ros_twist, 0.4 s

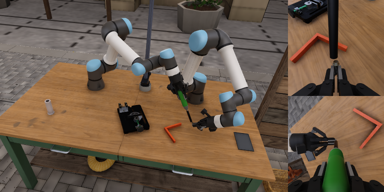R 417 295 272, 22 45 -87, -37 -78 -50, 33. L 470 411 99, -34 -71 -62, -90 43 0, 4. Camera 1505 226 1048, -79 -12 -60, -18 98 3

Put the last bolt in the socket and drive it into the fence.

right_twist: {linear: {x: 0.000, y: 0.000, z: 0.000}, angular: {x: 0.00, y: 0.00, z: 0.00}}
right_gripper: {position: 0.024}
left_twist: {linear: {x: 0.001, y: -0.006, z: 0.007}, angular: {x: 0.00, y: 0.00, z: 0.00}}
left_gripper: {position: 0.000}
